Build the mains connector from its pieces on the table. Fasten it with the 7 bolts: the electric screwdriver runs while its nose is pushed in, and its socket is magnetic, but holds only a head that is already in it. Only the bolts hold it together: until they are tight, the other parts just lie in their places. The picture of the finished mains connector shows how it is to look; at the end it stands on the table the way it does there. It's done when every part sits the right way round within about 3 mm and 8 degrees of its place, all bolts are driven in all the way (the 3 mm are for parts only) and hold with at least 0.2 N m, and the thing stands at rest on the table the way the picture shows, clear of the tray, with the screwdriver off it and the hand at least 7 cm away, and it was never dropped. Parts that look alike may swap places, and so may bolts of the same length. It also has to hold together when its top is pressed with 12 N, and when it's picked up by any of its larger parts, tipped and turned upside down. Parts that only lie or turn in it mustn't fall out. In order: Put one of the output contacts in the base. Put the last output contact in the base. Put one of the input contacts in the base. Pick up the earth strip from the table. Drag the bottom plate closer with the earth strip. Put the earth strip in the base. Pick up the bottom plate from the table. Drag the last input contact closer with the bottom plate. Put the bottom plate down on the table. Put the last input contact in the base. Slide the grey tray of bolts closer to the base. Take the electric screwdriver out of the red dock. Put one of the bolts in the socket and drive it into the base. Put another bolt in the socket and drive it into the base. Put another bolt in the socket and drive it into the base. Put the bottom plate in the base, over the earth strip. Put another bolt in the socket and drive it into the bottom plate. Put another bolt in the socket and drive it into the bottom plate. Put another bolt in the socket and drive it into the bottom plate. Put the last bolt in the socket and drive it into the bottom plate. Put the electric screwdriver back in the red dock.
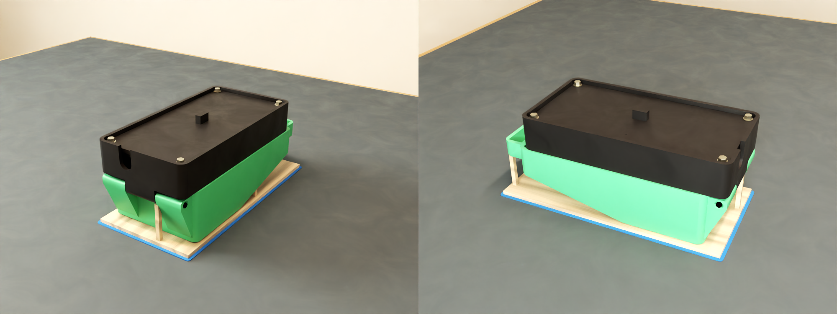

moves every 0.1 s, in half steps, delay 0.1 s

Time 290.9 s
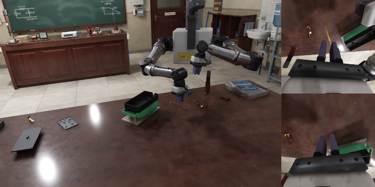C524 R553653561503600500421502438014e502611627 L584618593482598495403482482014e666598579

B469483563
B472486558
B475489553
B478492547
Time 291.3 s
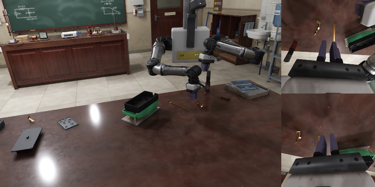C524 R579653571502600501435502424014e517611624 L602618608484598492409482463014e688598615

B481493542
B483495536
B486497529
B490497522
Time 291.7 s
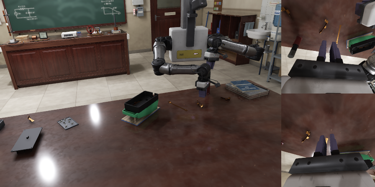C524 R593653577502600501444502417014e526611624 L613618617485598490414482453014e697598633

B493498516
B496500509
hold
hold
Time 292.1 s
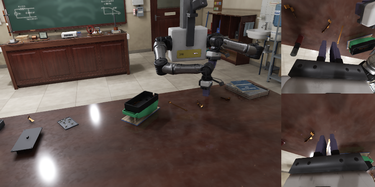C524 R598653579502600501446502416014e528611623 L616618619485598489415482450014e699598638

hold
hold
hold
hold
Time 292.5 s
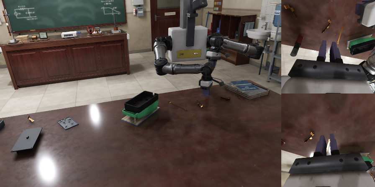C524 R598653579502600501446502416014e528611623 L616618619485598489415482450014e699598638

hold
hold
hold
hold
hold
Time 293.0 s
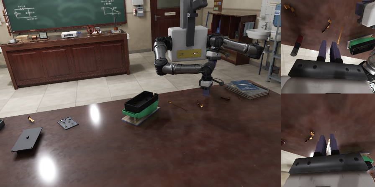C524 R598653579502600501446502416014e528611623 L616618619485598489415482450014e699598638

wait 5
L498504501500502500503
L495516507501504497500
L490536515501510497509
L484558520502516495500
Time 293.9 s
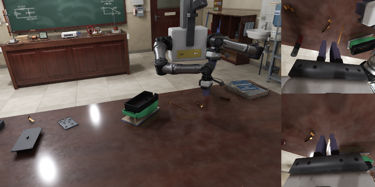C524 R598653579502600501446502416014e528611623 L615620620486599490414483452021e698600638

L479574528501522493508
L475584533502526492500
L473588533502526492507
L473588533502526492500
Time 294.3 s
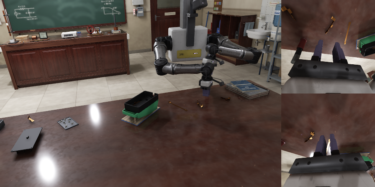C524 R598653579502600501446502416014e528611623 L611634625489599493407487465031e695606638

L474588535502526492507
L476588534502526492500
L475588533503524494507
L475586533502524495500e469538501
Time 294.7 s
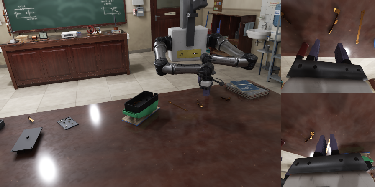C524 R598653579502600501446502416014e528611623 L605655633495600497401495485050e688619638

L478584531501522493503
L483576523502518495500
L490566515501512497500
L495546507
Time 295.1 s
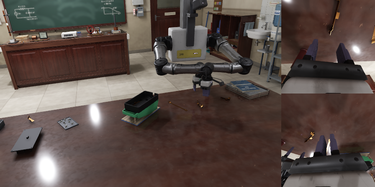C524 R597653579502600501446502416014e528611623 L600672639499600498400499500056e682627639

L499526503500502500500
hold
L501502497
L499500498
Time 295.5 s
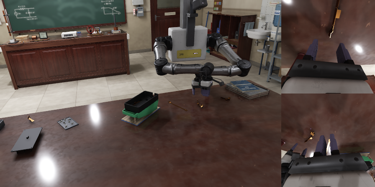C524 R598653579502600501446502416014e528611623 L600677640499600498400499502056e682629640

hold
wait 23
L500502500500500500495
L500508500
L498516501500498500482
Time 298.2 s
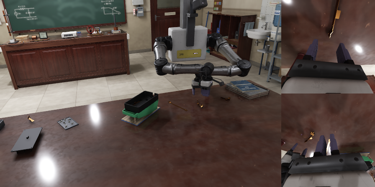C524 R598653579502600501446502416014e528611623 L600678639499600498400499502056e682629640

L498524501500496500500
L497532502500496500479
L497536502
L498538501500498500490
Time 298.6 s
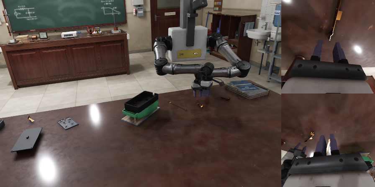C524 R598653579502600501446502416014e528611623 L599683640499600498400499500025e681632641

L500536500
L500530500
L500522500
L500514500
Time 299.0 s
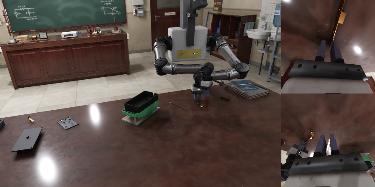C524 R598653579502600501446502416014e528611623 L599690639499600498400499499019e681635643

hold
hold
L500500500500500500481
hold
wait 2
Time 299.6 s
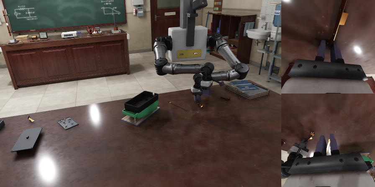C524 R598653579502600501446502416014e528611623 L599692640499600498400499499019e681636643

hold
hold
hold
hold
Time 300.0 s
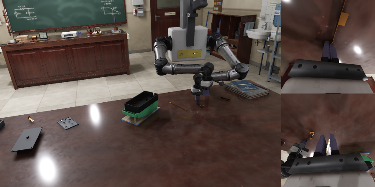C524 R598653579502600501446502416014e528611623 L599692640499600498400499499000e681636643

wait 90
R500500500500500500505 L500498500
R497496504503502496500 L500492500
R498492508505506493500 L500484500e500486491
R493486513511510487500 L500472500
R490480519515514482508 L500460500
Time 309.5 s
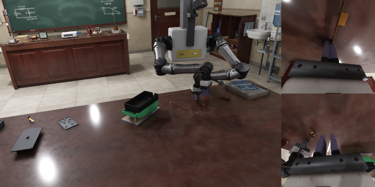C524 R597651581508600505443508418019e526612624 L599688640499600498400499499000e681634642

R490476524519516480500 L498452497499498503500
R490476526520518478504 L496452493499494507500
R491476525521518477500 L498452488498492513500
R489476525521518477504 L497452483496490518500
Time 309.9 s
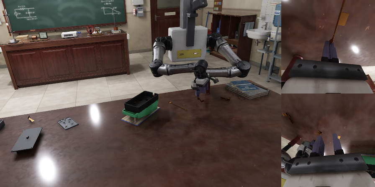C524 R595646586525595517436529428027e518616626 L599678638494600497400494495000e683630641

R490474524521518477500 L496452481496488521500
R489472525520518475504 L496452481496486521500
R490472526520518475500 L495452480496486521500
R489474525521518477504 L495452480496486521500
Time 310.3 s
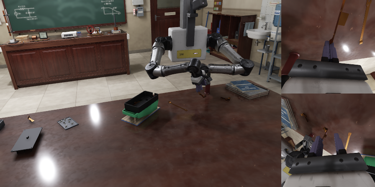C524 R592640591544586526435550443035e511621629 L598668634480598493403479486000e689628642

R490472524520518478500 L495452480496488521500e524486505
R492472523520518478504 L496452481496488521500
R489472522521516477500 L495450480494488522500
R489474522520516475504 L495452480496486521500
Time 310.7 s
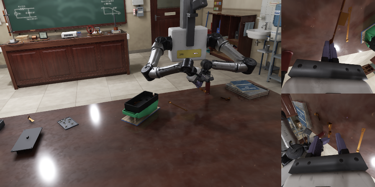C524 R591634595559575530437566458043e506624632 L597658630467594488408465480000e693626643

R492476523520516478500 L495452480496486521500
R498482524517516481500 L495452480497488523500
R512494521512512484500 L498452480496488521500
R524508519508508489500 L499456482496488518500
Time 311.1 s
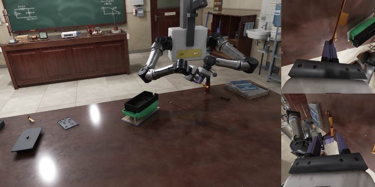C524 R590630601574560531445580476047e500631638 L596647626453586481419449472000e697625645

R528516514 L498464485497492515500
R524516510502500499500 L499476489497494511500
R513510507 L499488494
R504504503 L499496498
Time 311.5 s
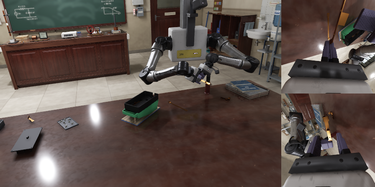C524 R595633603576557531447582478047e501634639 L596641623447582477424442469000e699624646

hold
hold
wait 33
R503502501500500500496
R506504503
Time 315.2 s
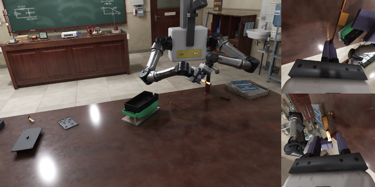C524 R595633603576557531447582478047e502634639 L596641623447582477424442469000e699624646

R512508505498500501484
R517510506498502501500
R520512507498502501480
R520514507497500502500
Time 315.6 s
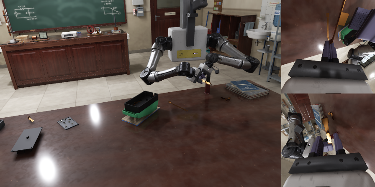C524 R598635604576558530446581478023e503635639 L596641623447582477424442469000e699624646

R518514508497500504497e505500497
R518514508 Le503494498
R515512506
R512508505
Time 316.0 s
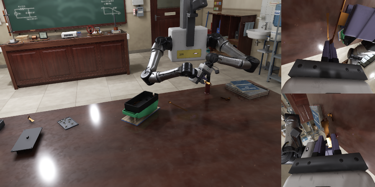C524 R602638606575560529445580477020e505635639 L596641623447582477424442469000e699624646

R508504502
R503502501
hold
R499500498500500500480
R500500500
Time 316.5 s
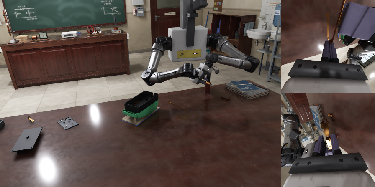C524 R603639606575560529445580477020e506636639 L596641623447582477424442469000e699624646

hold
hold
hold
hold
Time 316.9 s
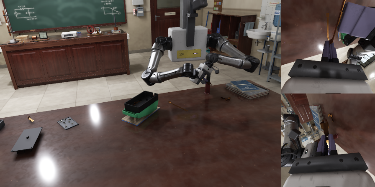C524 R603639606575560529445580477007e506636639 L596641623447582477424442469000e699624646

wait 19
L500500500500500500514
hold
hold
hold
